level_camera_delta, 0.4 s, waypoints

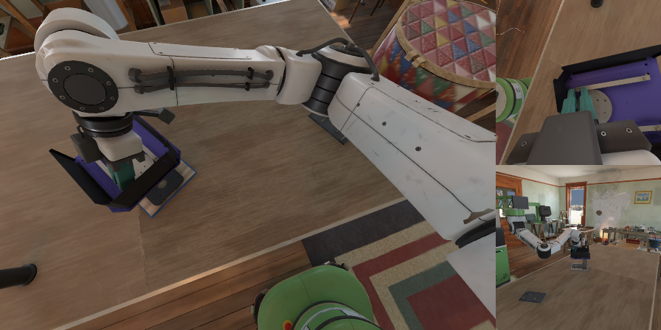R -246 341 104, -26 86 -44, -76 10 64, 11. Base. Head -20 68. Camera 501, 0 93 37, 100 0 0

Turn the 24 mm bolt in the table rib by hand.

R496474498518474504500 B500500500 E499500
